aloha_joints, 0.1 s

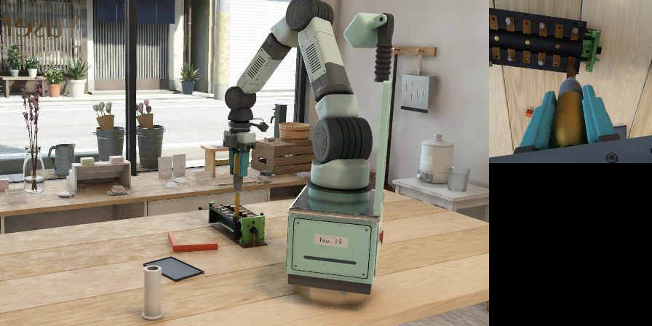R joints 58 29 25 117 -20 38 -79, 331 -287 224, -1 0 -100, -86 51 1, 30. Camera -153 1513 623, 25 -95 -20, -97 -26 3
[1.016, 0.512, 0.439, 2.043, -0.347, 0.663, -1.385, 0.32]

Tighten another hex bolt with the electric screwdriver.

[0.967, 0.507, 0.377, 2.049, -0.306, 0.641, -1.421, 0.21]
